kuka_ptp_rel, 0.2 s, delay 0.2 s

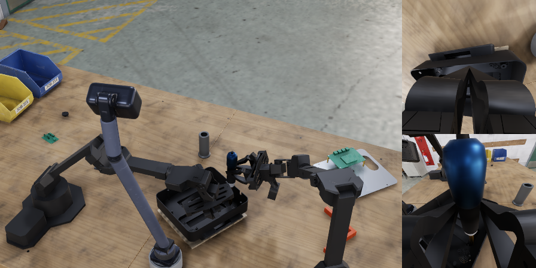R joints 37 3 124 93 54 58, 293 -89 177, -9 94 -32, 100 9 -1, 29. L joints 86 46 41 -15 92 132, 149 -86 109, 25 0 -97, -70 69 -18, 0. Camera -810 -521 1282, 70 34 -63, 42 -91 -2

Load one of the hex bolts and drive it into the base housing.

R: PTP_REL {A1 0.43, A2 -1.59, A3 -0.33, A4 -1.05, A5 -0.66, A6 2.30}
R: GRIP(24.8)
